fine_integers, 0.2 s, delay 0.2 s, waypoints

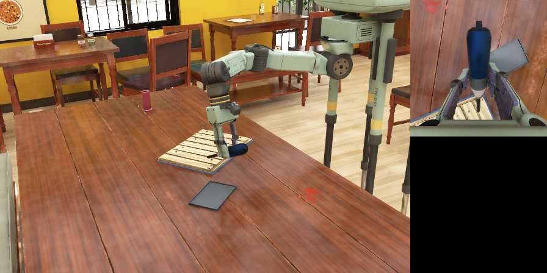R 849 267 116, -4 30 -95, 98 19 2, 37. Base. Camera 1398 1373 690, -36 -85 -39, -91 41 -5
84898,26674,11590,-18456,-22469,-3068,3669,0,0,0

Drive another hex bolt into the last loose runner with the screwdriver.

79312,30309,6864,-15879,-27142,-223,1977,-6,-3,0
